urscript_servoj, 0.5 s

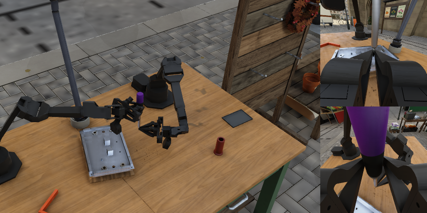R joints 51 32 56 60 51 112, 353 116 1050, -12 93 -36, 99 13 0, 31. L joints 24 36 87 76 102 55, 360 124 917, -66 -74 -9, -75 67 0, 2. Camera 1455 -764 2194, -58 52 -63, 63 77 7
servoj([0.8987, 0.5553, 0.9759, 1.0474, 0.8816, 1.9527]) # right
rq_move(136) # right
servoj([0.4206, 0.6247, 1.5173, 1.3284, 1.7793, 0.9590]) # left
rq_move(249) # left

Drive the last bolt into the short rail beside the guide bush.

servoj([0.8973, 0.5560, 0.9670, 1.0410, 0.8874, 1.9535]) # right
rq_move(175) # right
servoj([0.4200, 0.6241, 1.5100, 1.3311, 1.7795, 0.9611]) # left
rq_move(255) # left
